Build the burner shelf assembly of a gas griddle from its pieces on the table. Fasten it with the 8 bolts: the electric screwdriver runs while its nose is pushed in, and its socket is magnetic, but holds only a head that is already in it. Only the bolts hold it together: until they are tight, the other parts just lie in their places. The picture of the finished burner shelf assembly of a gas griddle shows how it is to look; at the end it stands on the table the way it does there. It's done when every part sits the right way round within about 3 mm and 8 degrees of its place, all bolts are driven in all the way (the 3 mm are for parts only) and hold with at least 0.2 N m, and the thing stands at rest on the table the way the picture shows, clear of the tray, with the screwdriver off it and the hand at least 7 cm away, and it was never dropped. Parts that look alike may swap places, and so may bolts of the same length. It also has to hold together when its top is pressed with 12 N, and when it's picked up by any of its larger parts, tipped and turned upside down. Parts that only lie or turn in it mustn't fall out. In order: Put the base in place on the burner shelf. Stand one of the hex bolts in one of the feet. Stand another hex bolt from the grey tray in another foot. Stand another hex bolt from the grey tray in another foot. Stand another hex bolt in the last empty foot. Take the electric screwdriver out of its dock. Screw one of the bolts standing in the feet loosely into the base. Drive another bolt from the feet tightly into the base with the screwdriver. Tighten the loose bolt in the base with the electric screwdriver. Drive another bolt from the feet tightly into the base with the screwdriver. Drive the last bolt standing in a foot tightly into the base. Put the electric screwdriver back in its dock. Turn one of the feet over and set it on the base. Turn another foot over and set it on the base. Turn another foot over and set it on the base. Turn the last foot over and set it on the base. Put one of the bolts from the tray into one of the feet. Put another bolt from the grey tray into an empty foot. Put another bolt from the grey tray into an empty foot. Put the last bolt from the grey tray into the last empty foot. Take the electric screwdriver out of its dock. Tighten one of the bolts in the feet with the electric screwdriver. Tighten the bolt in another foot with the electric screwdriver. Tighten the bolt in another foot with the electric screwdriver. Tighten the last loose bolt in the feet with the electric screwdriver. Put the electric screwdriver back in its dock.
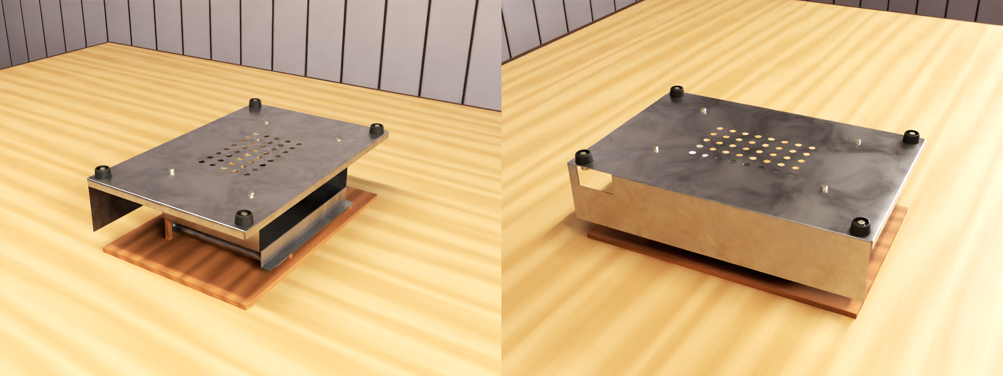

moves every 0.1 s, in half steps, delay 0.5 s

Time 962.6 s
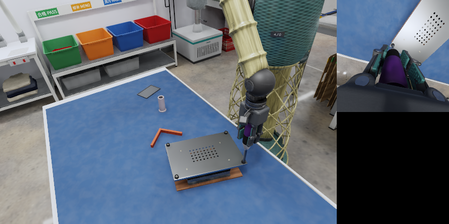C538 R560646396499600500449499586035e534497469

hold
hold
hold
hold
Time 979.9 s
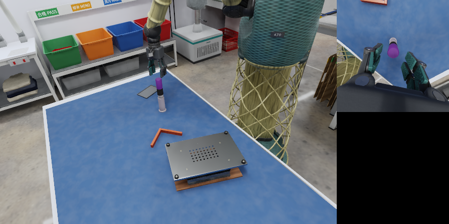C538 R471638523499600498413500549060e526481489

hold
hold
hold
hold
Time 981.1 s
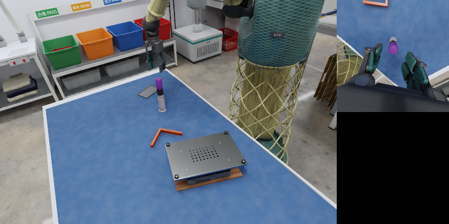C538 R471632523500600498413501549060e534478487

done
